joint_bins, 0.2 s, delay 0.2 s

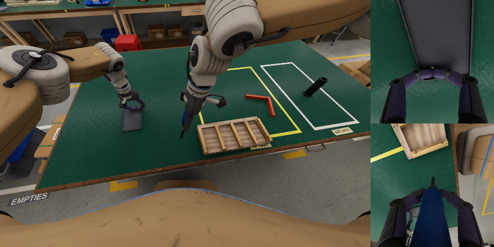R joints 118 1 -105 100 -59 21 24, 340 -4 163, -2 19 -98, -98 17 5, 24, tips 0 -20 146, 0 21 146. L joints 91 10 -123 39 -63 27 37, 525 262 0, 1 -7 -100, -3 100 -7, 0, tips 0 8 128, 0 -7 129. Torso joints 435. Base. Head 0 57. Camera 98 1 530, 54 0 -84, 0 -100 0

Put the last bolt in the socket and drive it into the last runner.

128 128 128 128 128 128 128 19 128 128 128 128 128 128 130 130 131 132 126 126 128 0 128 128 128 128 128 128 128 128 128 128 128 128
